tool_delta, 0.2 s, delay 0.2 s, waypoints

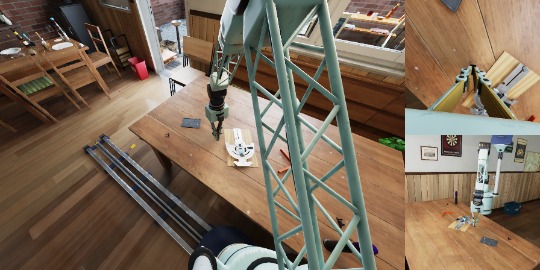R 101 755 561, 8 99 -14, 92 -2 39, 6. Base. Head 34 53. Camera 1576, 0 80 60, 100 0 0

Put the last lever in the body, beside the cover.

R452522498482496439494 B500499500
